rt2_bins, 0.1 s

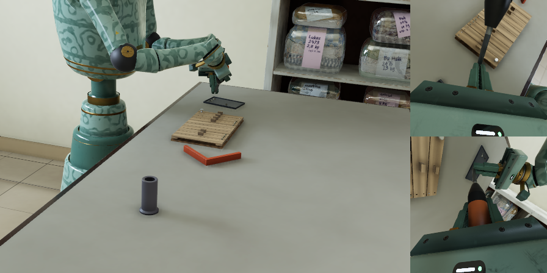R 474 26 179, 7 84 -54, -61 46 64, 37. L 423 106 90, 30 -62 -72, -89 -45 1, 3. Base. Camera 902 -1881 643, -23 91 -34, 96 27 6

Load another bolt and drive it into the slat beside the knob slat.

0 128 128 128 128 128 128 255 128 128 128 128 128 128 241 128 128 128
